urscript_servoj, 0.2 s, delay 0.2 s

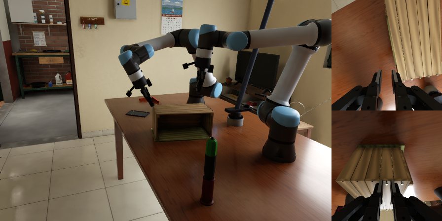R joints 20 33 69 77 76 -151, 566 -30 191, -46 9 -88, -20 -98 0, 15. L joints 22 -17 113 102 92 -2, 375 157 299, 10 -1 -100, -40 -92 -3, 20. Camera 963 1176 561, -36 -88 -31, -93 37 2
servoj([0.3500, 0.5676, 1.2025, 1.3517, 1.3237, -2.6403]) # right
rq_move(211) # right
servoj([0.3795, -0.2912, 1.9706, 1.7770, 1.5984, -0.0351]) # left
rq_move(195) # left

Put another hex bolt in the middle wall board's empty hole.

servoj([0.3148, 0.5078, 1.1851, 1.2952, 1.3498, -2.5200]) # right
servoj([0.5483, -0.1055, 1.8537, 1.9235, 1.6366, -0.2743]) # left
rq_move(190) # left
